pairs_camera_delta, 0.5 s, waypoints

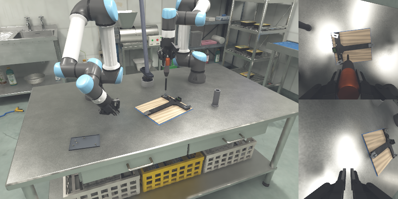R -187 67 1153, 37 51 78, 85 -53 -5, 11. L 107 -225 1260, 0 89 46, -86 23 -46, 35. Camera 700, 0 -88 -48

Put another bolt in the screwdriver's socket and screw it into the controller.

R: position x=-58 y=+38 z=-42 rotation rx=-20.2 ry=-23.8 rz=-18.7 | L: position x=+68 y=-10 z=+43 rotation rx=+0.2 ry=+9.5 rz=+4.5 grip=-35
